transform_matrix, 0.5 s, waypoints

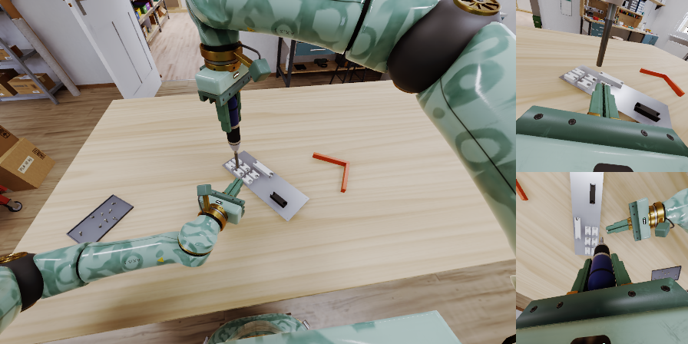R 538 9 265, 1 0 -100, -83 55 -1, 33. L 503 11 71, 86 -46 -23, -47 -88 1, 2. Base. Camera 180 -9 519, 62 -8 -78, -12 -99 0
right matrix: -0.554 -0.833 0.010 0.538 -0.833 0.554 -0.003 0.009 -0.003 -0.009 -1.000 0.265; gripper: 0.033
left matrix: 0.202 -0.473 0.858 0.503 -0.101 -0.881 -0.462 0.011 0.974 0.006 -0.226 0.071; gripper: 0.002
base: 0.000 0.000 0.000

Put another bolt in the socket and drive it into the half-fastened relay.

right matrix: -0.553 -0.833 0.005 0.523 -0.833 0.553 -0.003 0.016 0.000 -0.006 -1.000 0.258; gripper: 0.023
left matrix: 0.191 -0.472 0.861 0.502 -0.099 -0.882 -0.462 0.015 0.977 0.003 -0.215 0.071; gripper: 0.000
base: 0.000 0.001 0.000
